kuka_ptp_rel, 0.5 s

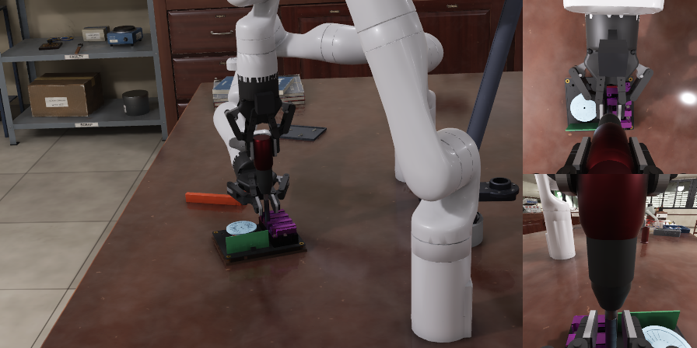R joints -32 88 -60 109 -14 30 124, 371 -1 842, -30 92 -24, 95 31 0, 24. L joints 37 23 -12 97 4 58 -158, 369 9 968, 1 -4 -100, -94 -33 0, 37. Camera 175 1571 1524, 12 -92 -36, -99 -10 -7

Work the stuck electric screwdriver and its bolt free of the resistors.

R: PTP_REL {A1 0.13, A2 0.12, A3 0.01, A4 -0.07, A5 0.03, A6 -0.05, A7 0.01}
R: GRIP(0.0)
L: GRIP(27.8)
